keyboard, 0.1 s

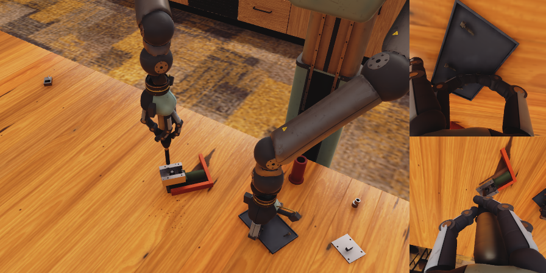R -123 702 765, -5 100 2, 97 5 -22, 26, tips 0 -6 144, 23 1 146, 0 37 145, -23 0 145. L 156 913 591, 3 100 4, -50 5 -87, 0, tips 0 9 129, 23 -97 134, 0 -7 131, -23 -97 134. Base. Camera 1679, 0 69 73, 100 0 0

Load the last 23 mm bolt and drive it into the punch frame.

R> x15 L> index 0 2 1 ring 0 2 1
